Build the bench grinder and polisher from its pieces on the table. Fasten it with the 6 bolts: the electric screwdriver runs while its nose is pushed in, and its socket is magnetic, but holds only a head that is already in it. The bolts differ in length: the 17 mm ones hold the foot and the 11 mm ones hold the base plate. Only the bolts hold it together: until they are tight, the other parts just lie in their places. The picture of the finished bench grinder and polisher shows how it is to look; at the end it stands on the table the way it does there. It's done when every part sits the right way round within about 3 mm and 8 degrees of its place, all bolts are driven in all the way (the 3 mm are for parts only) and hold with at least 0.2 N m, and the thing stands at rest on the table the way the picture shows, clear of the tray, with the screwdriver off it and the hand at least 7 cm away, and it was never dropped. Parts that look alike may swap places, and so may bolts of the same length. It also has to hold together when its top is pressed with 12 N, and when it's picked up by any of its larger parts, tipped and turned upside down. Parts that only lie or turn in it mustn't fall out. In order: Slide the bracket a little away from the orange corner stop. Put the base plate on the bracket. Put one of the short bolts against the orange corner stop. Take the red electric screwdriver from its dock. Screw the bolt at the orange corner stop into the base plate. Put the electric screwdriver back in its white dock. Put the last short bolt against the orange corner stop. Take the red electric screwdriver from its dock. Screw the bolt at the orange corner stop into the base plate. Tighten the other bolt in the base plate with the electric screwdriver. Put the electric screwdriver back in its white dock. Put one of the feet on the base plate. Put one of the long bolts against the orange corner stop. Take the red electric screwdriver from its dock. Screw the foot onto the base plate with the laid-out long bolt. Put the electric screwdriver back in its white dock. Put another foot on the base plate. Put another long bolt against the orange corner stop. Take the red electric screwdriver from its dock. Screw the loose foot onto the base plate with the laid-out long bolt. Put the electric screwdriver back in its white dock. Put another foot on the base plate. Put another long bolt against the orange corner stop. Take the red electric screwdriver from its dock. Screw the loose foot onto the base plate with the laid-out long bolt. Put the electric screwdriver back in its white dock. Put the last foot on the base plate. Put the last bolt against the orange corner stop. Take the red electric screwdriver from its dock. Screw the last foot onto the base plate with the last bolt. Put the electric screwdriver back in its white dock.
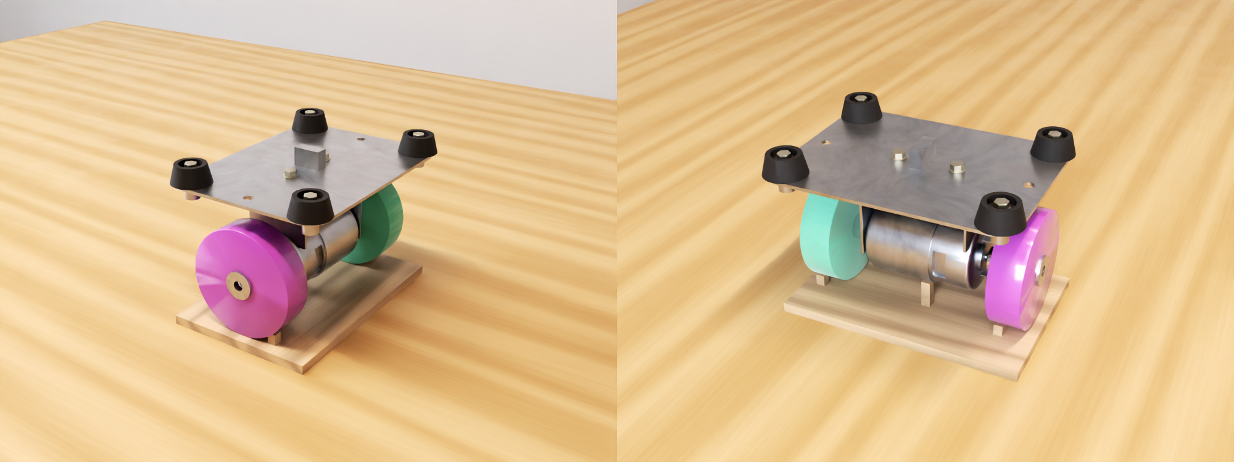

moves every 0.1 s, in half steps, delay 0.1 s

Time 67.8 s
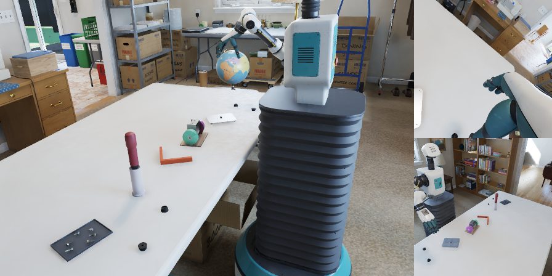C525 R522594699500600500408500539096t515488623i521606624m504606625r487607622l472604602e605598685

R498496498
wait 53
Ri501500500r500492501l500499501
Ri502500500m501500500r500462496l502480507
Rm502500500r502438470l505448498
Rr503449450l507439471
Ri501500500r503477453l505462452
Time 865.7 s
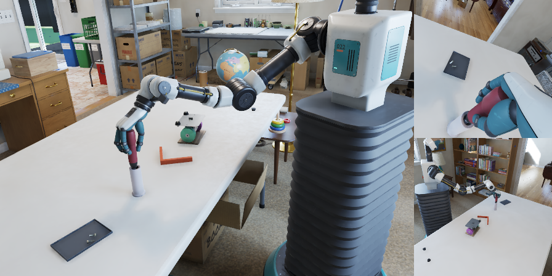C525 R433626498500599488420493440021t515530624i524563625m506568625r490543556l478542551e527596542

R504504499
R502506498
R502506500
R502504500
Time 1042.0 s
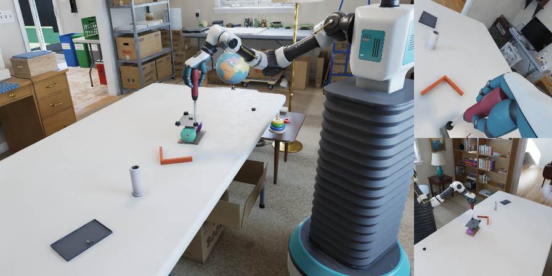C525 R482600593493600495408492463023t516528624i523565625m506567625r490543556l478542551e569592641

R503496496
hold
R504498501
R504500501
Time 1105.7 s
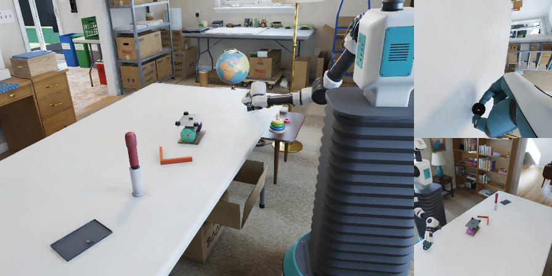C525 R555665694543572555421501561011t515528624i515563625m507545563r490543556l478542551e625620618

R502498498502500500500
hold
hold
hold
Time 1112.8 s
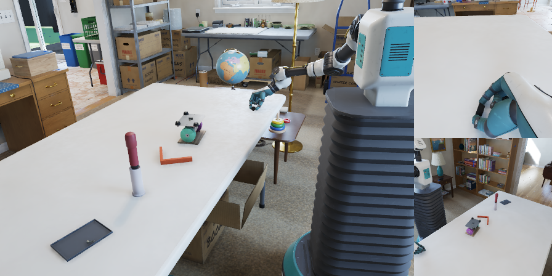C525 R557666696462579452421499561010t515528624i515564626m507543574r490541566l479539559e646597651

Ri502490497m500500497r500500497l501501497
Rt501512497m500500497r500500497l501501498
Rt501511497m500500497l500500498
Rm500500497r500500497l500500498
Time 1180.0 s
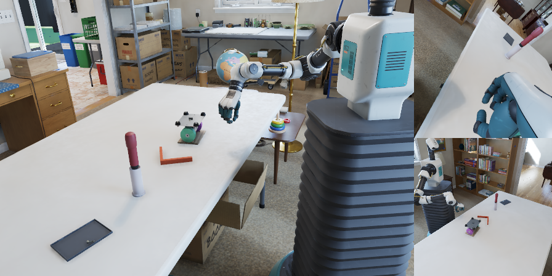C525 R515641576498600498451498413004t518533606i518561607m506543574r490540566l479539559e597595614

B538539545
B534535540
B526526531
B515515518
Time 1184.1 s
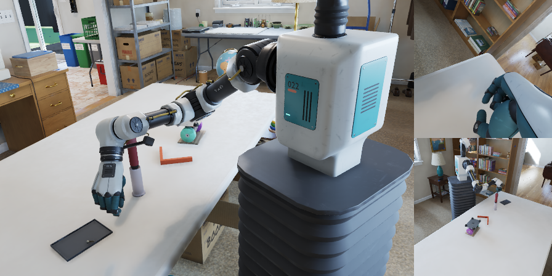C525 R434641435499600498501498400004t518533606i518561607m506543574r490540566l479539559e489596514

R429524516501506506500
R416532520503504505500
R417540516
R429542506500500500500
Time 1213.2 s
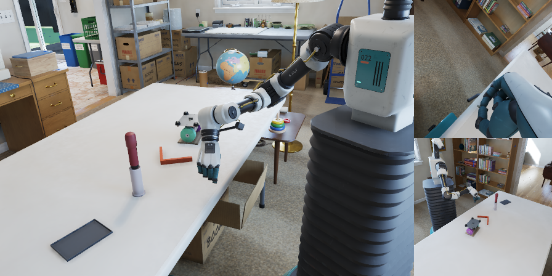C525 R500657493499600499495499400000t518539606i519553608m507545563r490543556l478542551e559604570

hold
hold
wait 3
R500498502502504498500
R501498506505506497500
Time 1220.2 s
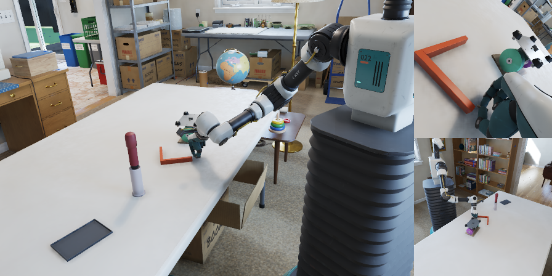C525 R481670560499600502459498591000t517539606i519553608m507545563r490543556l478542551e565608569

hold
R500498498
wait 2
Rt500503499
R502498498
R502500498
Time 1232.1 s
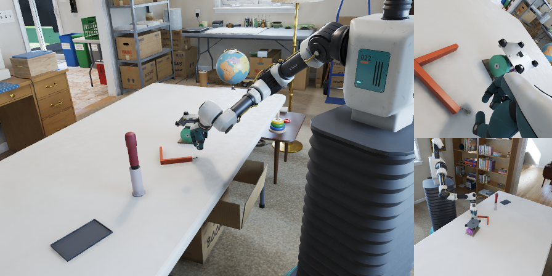C525 R483659561499600502459498591021t518524617i516574621m505545589r490540566l479539560e562595580

Rt500465506i504528504m500558536
Rt498479500i505514500m501548515
Rt497491498i503506499m501524501
Rt498497499i503504499m501509499
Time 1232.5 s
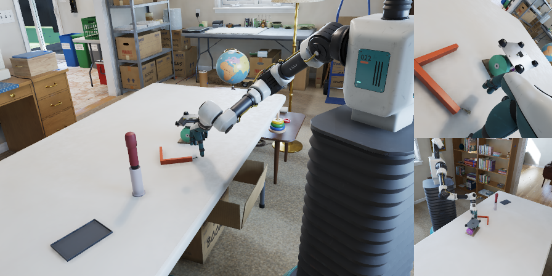C525 R483659561499600502459498591096t516489623i522603625m506603625r490540566l479539560e562595580

hold
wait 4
R499494496500498500500t500506502i500499500m500498500
R493488493498496500500t500511503i500496501m500496501r500500499l500500499
R483482482496494501500t500521503i499492502m500491501r500500497l500500497
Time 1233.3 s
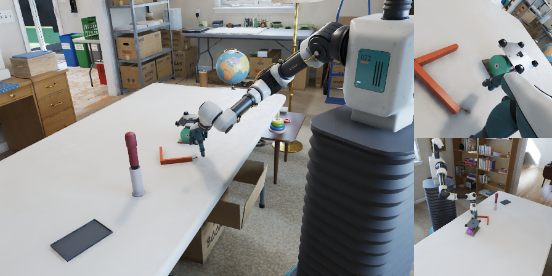C525 R483658561499600502458498591096t515491624i524605624m506605625r490540566l479539560e561594581

R473476472494490501500t500529501i499488503m500486501l501500497
R461466459492482500500t501533498i499484504m500484500r500500497
R449456449490476500500t501526496i499486502m500486499r500500497l501501498
R443450441489472502500t499486498i501494497m500496499r500500502l500500502
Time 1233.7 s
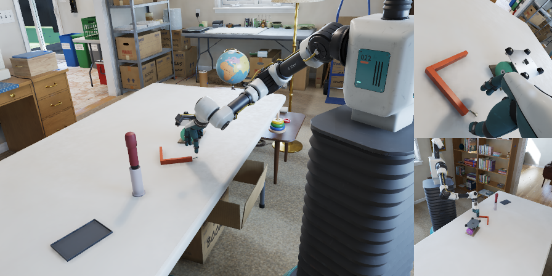C525 R476653554499600496450503586048t516526625i523589628m506588626r490540562l479539557e557594578

R439446437489470504500t499477500i501499497r500501504
R441440437491468504500m500502500l500500503
R441436439491466504500r500500502l500500502
R443434439491464504500l500500501
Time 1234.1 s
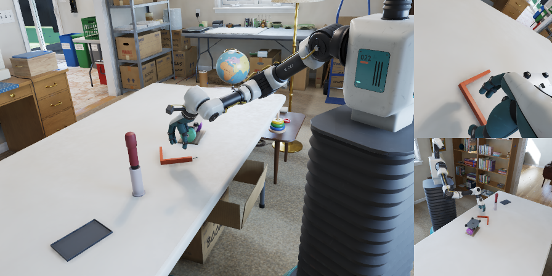C525 R463641541499599489432507573063t515508624i524586626m506586625r490541565l479539559e550597571

R445432440493462505500
R447430440496460507500
R449430441496458507500
R453430441498456508500
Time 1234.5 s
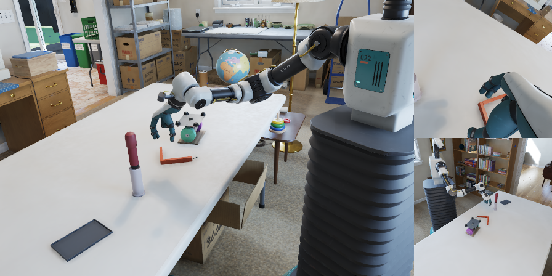C525 R451628529499599484414507550064t515507624i524586626m506587625r490541566l479539560e542598561

R454430444500454508500
R456430444502452509500
R463434443504450509500
R469440443506450511500
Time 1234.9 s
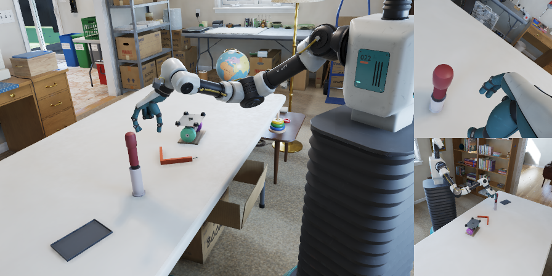C525 R442614517500599485402503518064t515507624i524586626m506587625r490541566l479539560e533597549

R473448443508450512500
R477456444508452510500
R481468445508456510500
R487486453506462509500
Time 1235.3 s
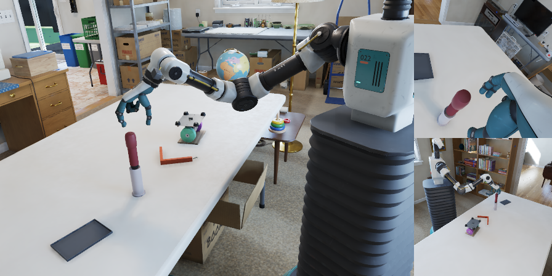C525 R435604505498599490402496483064t515507624i524586626m506587625r490541566l479539560e527594536

R491504462507470507500
R497524477505480505500
R499544485502490502500
R501556494500496502500
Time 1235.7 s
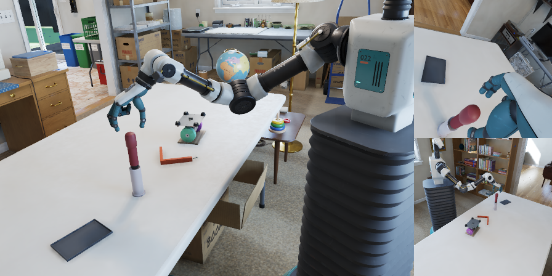C525 R433607498495600493407493464064t515507624i524586626m506587625r490541566l479539560e527596532

R502564498
R504558501
R504550501
R504536499
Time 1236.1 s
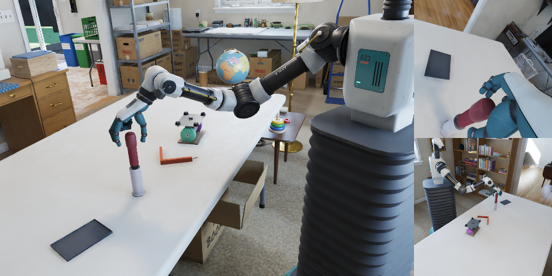C525 R433620498495600493408493462064t515507624i524586626m506587625r490541566l479539560e530600533

R504524499
R504512499
hold
hold
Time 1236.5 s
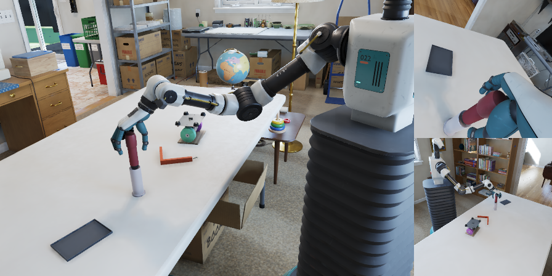C525 R433626498495600493408492463064t515507624i524586626m506587625r490541566l479539560e532602533

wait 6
R504498501
R506500501
R508502502
R506504501
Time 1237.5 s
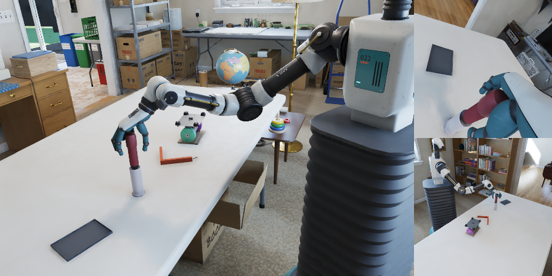C525 R433626498495600493408492463064t515507624i524586626m506587625r490541566l479539560e532602533

R504504501
R504504501
R504504499
R504504499
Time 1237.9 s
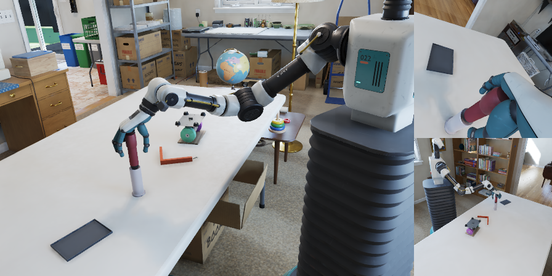C525 R434628498495600493408492463064t515507624i524586626m506587625r490541566l479539560e533602533

R502504498
R502504500
R502502500
R504504501
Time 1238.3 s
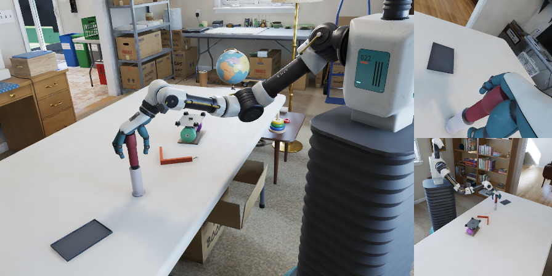C525 R433629498494600493408492463064t515507624i524586626m506587625r490541566l479539560e533603533

R502496500
hold
hold
R504498499
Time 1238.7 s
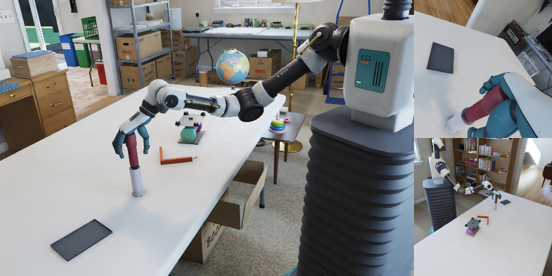C525 R433629498495600493408492463064t515507624i524586626m506587625r490541566l479539560e533603533

hold
hold
hold
Rt500503500i500499500m500498500
Rt500513500i500489500m500488500
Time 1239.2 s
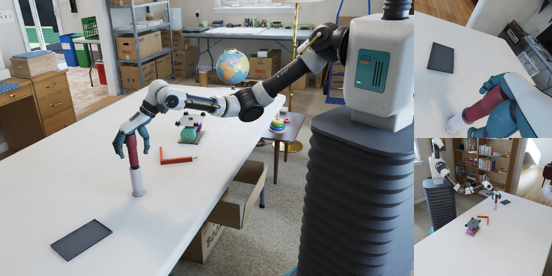C525 R433629498495600493408492463063t515508624i524586626m506586625r490541566l479539560e533603533

Rm500488500
Rt500511500i500489500m500489500
Rt500503500i500498500m500498500
Rt501510499i500495499m500495499r500500498l500500498
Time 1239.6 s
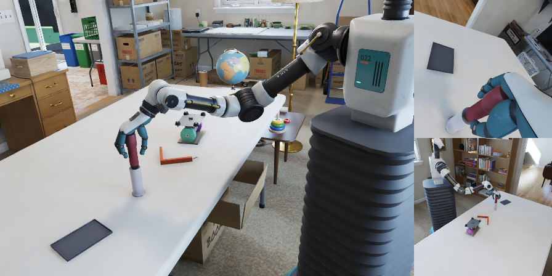C525 R433629498495600493408492463037t515521624i524573626m506573625r490541566l479539560e533603533

Rt501518496i499491498m500491497r500500497l500500497
Rt501519495i499489498m500490497r500500497l501500497
Rt499493501i500502501m500502501r500500502l500500502
Rt499491501i501505501r500500502l500500502
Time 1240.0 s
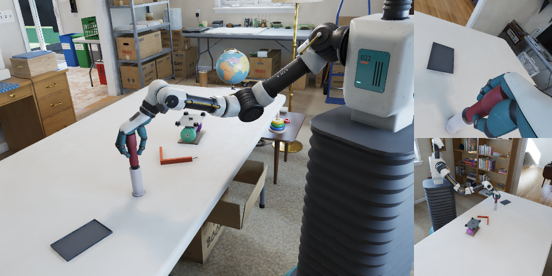C525 R434629498495600493408492463025t516529623i523568625m506570624r490540564l479539557e533603533

Rt499494501i501502500r500500502l500500502
Rt500508499i500495499m500496499r500500499l500500499
Rt501518496i499490498m500492497r500500497l500500497
Rt502522494i499490498m500490497
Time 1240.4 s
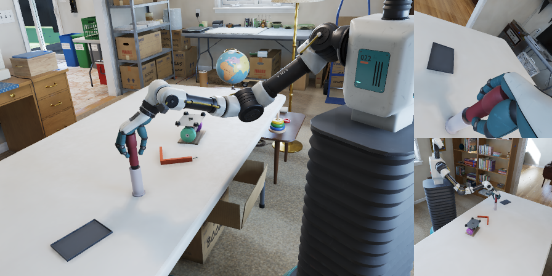C525 R433629498495600493408492463025t515529623i524567625m506569625r490540564l479539558e533603533

R502494498t502517495i499492498r500500497l501501497
Rt502517495i499491498m499490497r500500497
Rt501517495l501501498
Rt501518495r500500497l500500498
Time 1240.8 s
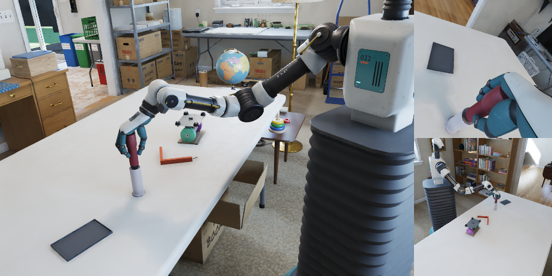C525 R433629498495600493408492463023t515529624i524566625m506568625r490540560l479540555e533603533

Rt501519494i498491498m500490497l500500498
Rr500501497l500500498
Rl500501498
hold
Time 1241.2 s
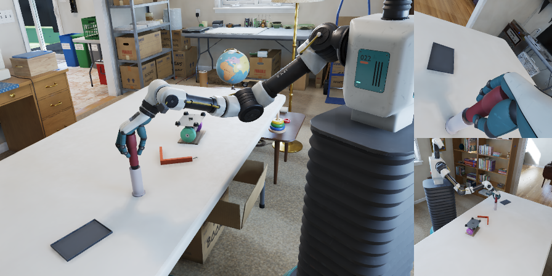C525 R433629498495600493408492463023t515529624i523566625m506568625r491541557l479541552e533603533

R504496501r499501499
Rl500501499
Rr499501499
Rr500501499
hold
Rr500501500
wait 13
Rt501518494
hold
hold
hold
hold
hold
Rt500518494
hold
hold
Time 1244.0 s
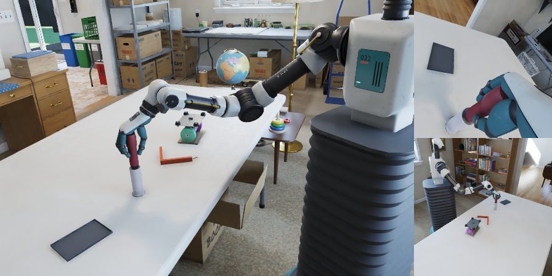C525 R434629498495600493408492463023t515529624i523566625m506569625r490543556l478542550e533603533

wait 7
Ri499490497
hold
hold
hold
hold
hold
hold
R502490500
R502482500
R502466500
R502450498i499491497
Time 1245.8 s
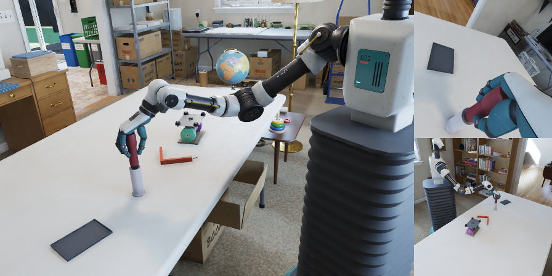C525 R433628498495600493408493463023t514529624i524565625m506569625r490543556l478542550e532602534

R502434498
R504422499t502518494
R504412499
R502412498
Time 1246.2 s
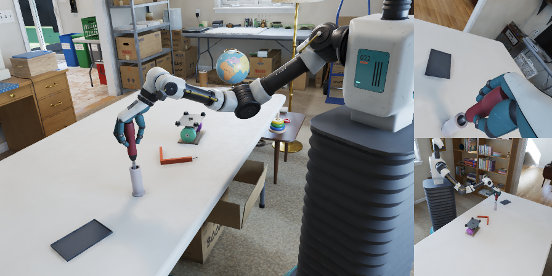C525 R433615498495600493407492463023t514529624i524565625m506569625r490543556l478542550e529598533

R502418498502498500500
R505426497505496503500t503518494
R507444495509490508500
R507462493512482511500
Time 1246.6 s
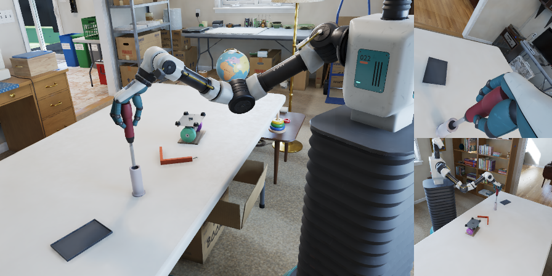C525 R433599498493600495408492461023t514529624i524565625m506569625r490543556l478542550e525593531

R507486493518476514500
R511504488523468517500
R513520484527464520500
R515524485526462522500
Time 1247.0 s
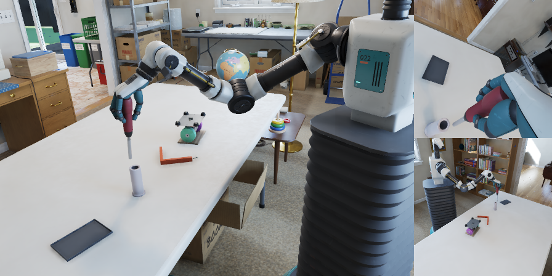C525 R434598496482598507419490442023t515529624i524565625m506568625r490543556l478542550e526595530

R517530485528462522500
R517528485526462522500
R518530481526462522500
R520532482526460522500
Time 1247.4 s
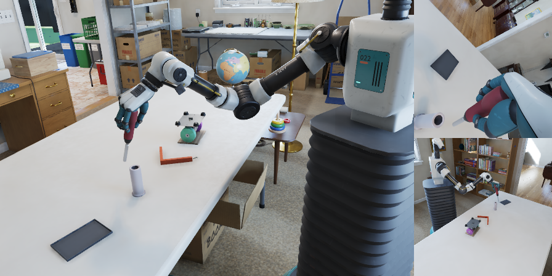C525 R436605494463591518440492420023t515529624i524565625m506568625r490543556l478542550e531602532

R524534480526460522500
R526534481526462522500
R527536479526462522500
R529536479526460522500
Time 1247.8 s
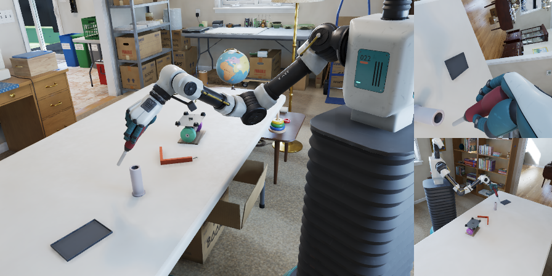C525 R440613490444580522466502406023t515529624i524565625m506568625r490543556l478542550e538608533

R533536480524460521500
R537538479524460521500
R541540478524460523500
R545540479522458523500
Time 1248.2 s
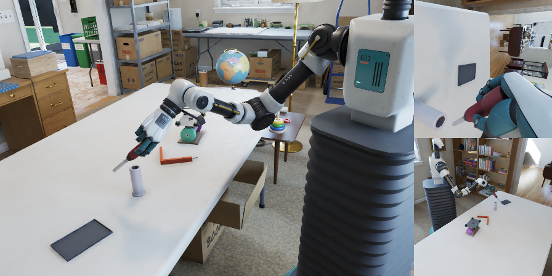C525 R445622485427566517493517402022t515530624i524565625m506568625r490543556l478542550e546614536

R551542478522458523500
R555542479522458523500
R560544477520460524500
R566542479518460524500
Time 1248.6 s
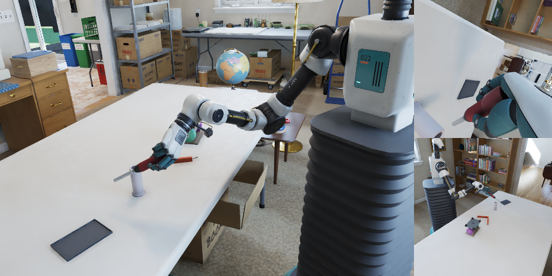C525 R455631480414551502518533407022t516530624i524566625m506568625r490543556l478542550e557620540

R571544482518458524500
R575542483518458524500t500518495
R574540486516462524500
R569532490512468521500m500489496
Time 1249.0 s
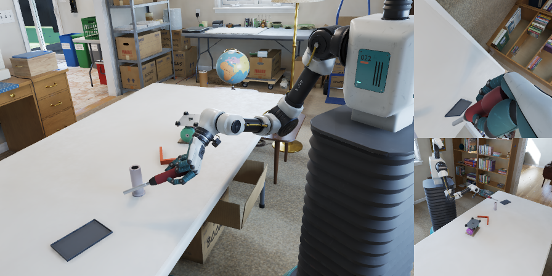C525 R470640475409536481536549421022t516530624i524566625m506569625r490543556l478542550e571624545

R555522493507474516500
R538512495504482511500i498490497
R523504497503490507500
hold
